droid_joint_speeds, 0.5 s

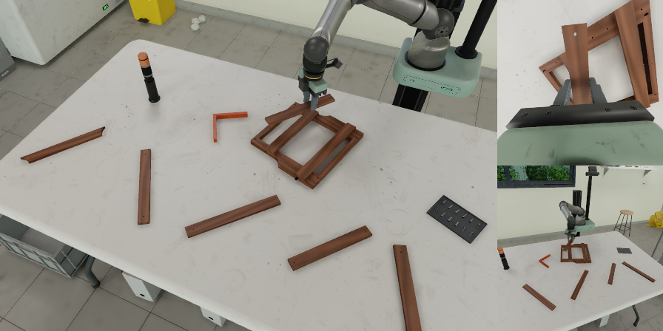R joints 65 62 70 72 123 -82 -141, 573 -329 872, -1 0 -100, 63 77 0, 35. Torso joints 402. Base. Camera 1635 -46 1849, -57 -29 -77, -42 91 -3

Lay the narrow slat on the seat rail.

[0.00, 0.00, 0.00, 0.01, 0.00, 0.00, 0.01, 0.80, 0.000, 0.000, -0.075, 0.000]
